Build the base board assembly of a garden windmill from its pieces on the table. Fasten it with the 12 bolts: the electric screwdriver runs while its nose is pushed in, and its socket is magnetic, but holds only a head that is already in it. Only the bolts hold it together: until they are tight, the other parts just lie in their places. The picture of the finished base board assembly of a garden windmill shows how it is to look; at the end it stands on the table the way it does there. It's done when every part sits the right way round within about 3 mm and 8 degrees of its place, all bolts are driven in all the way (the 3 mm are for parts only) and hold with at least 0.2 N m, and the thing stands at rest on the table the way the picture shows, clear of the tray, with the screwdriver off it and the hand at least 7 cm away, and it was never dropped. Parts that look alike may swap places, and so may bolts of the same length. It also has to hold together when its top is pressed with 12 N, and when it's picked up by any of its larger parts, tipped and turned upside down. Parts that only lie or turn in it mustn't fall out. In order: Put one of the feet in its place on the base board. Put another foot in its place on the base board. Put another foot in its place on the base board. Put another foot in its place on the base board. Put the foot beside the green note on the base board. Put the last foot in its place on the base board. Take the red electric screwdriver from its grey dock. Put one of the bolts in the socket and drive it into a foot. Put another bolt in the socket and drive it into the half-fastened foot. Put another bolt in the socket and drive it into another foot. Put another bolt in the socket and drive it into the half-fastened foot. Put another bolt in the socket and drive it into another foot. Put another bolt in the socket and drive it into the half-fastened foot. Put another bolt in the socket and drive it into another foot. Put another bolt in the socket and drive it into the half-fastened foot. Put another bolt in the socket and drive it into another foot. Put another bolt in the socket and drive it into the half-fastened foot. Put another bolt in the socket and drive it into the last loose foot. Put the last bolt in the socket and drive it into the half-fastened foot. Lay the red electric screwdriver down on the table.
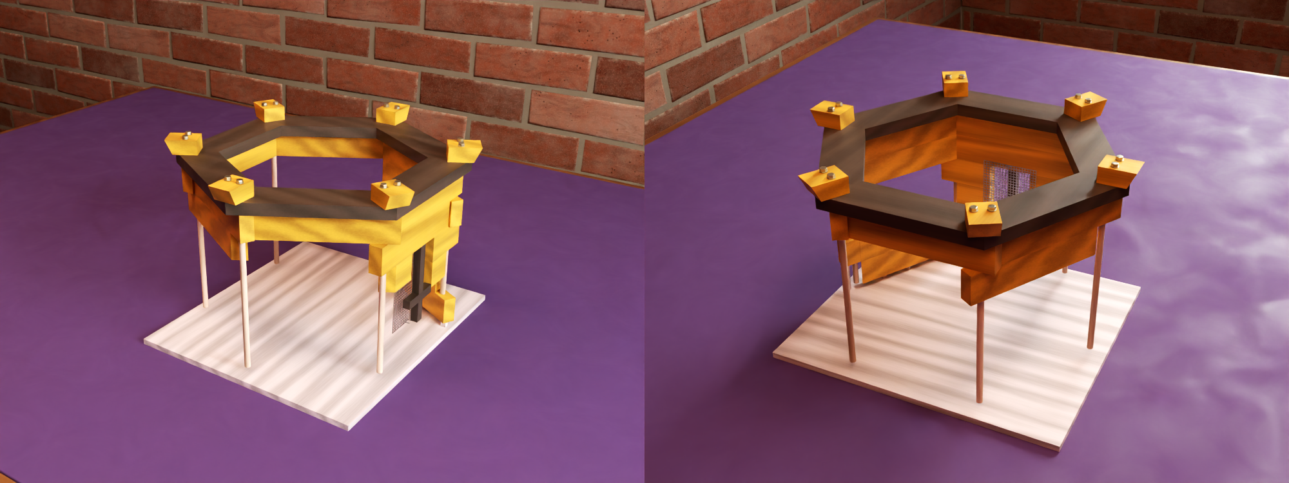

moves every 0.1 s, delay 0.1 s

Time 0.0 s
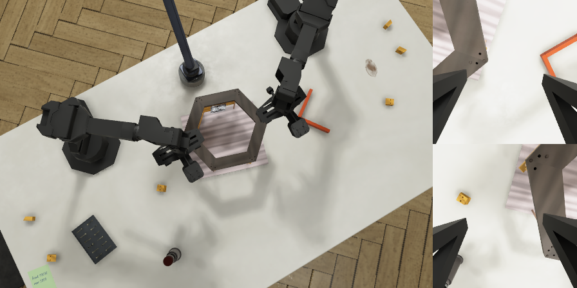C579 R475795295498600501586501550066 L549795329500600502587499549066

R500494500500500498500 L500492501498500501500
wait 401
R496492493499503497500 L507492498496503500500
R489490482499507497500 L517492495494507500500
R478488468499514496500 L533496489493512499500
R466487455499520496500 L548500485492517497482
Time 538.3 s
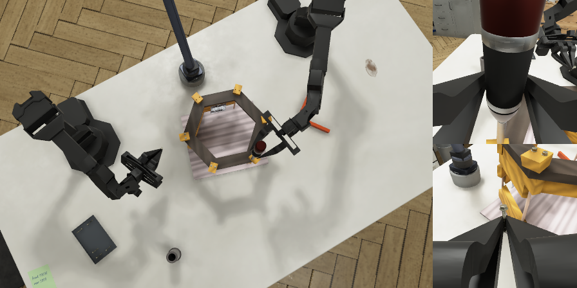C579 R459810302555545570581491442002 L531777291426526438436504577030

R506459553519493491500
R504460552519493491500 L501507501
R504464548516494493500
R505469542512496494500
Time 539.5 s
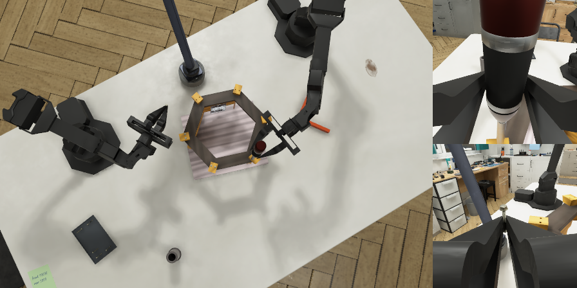C579 R464791331550513586587498450002 L531777291426526438437504577030

hold
hold
L501506500
L501507500
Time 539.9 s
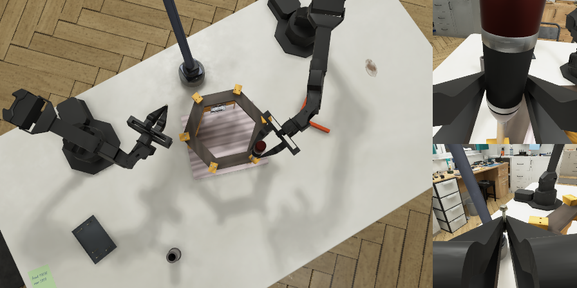C579 R465791331550513586586499450002 L531777291426526438437504577030

hold
hold
hold
L502506500
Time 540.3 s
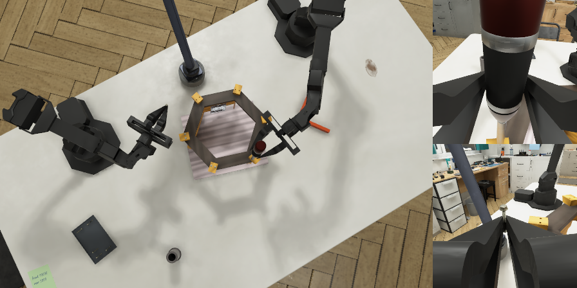C579 R465791331550513586586498450002 L531777291426526438437504577030

hold
hold
hold
R501491500
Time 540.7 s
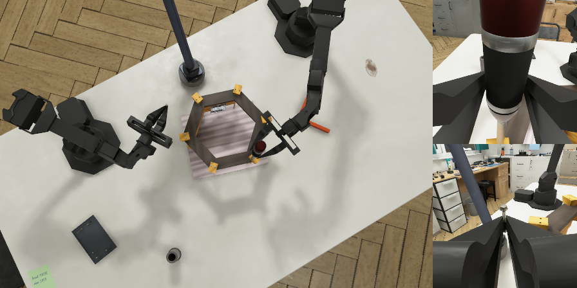C579 R465791331550513586586498450002 L531777291426526438437504577030

L501506501
hold
hold
hold
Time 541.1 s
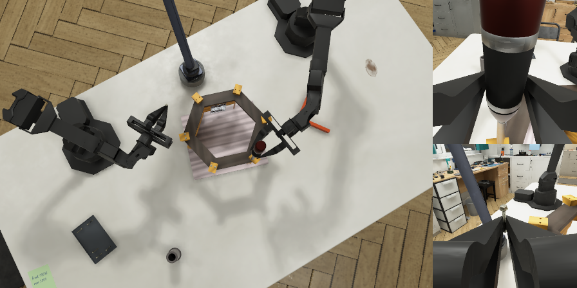C579 R465791331550513586586498450002 L531777291426526438437504577030

hold
L501506501
hold
L502506501
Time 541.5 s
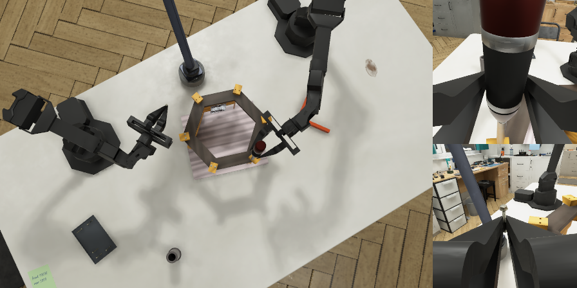C579 R465791331550513586586498450002 L531777291426526438437504577030

L502506500
hold
hold
hold
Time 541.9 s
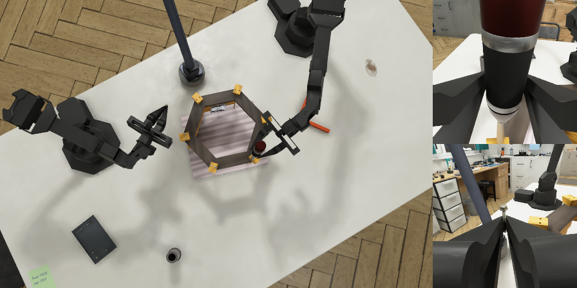C579 R465791331550513586586498450002 L531778291426526438437504577030

L502506499
hold
hold
hold
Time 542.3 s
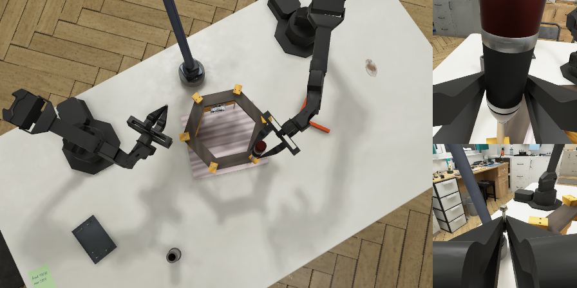C579 R465791331550513586586498450002 L532778291426526438436504577030

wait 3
L501505500
L499492500500499500500
L497474500497497501500
R501491500500500497500 L496467501496497501500
L496467503
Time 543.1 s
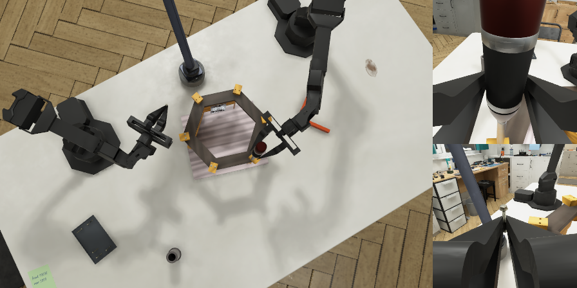C579 R465791331550513586586498450002 L532777291427527437435502576030

L497464505493500501500
L498461507
L499459508
L500458508493500502500
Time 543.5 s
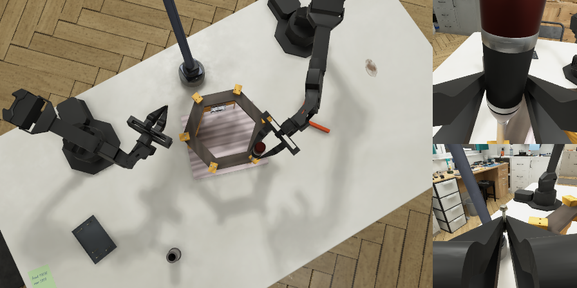C579 R465790331550513586586498450002 L531775291428527436434503575030

L500453508
L500450509
L500449509
L500451510493501502500
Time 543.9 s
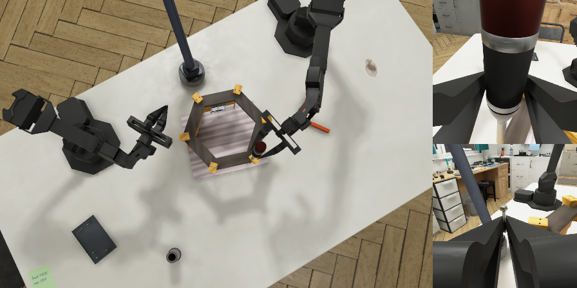C579 R465790331550513586586498450002 L531771290428527436434503575030

L500455511
hold
hold
hold
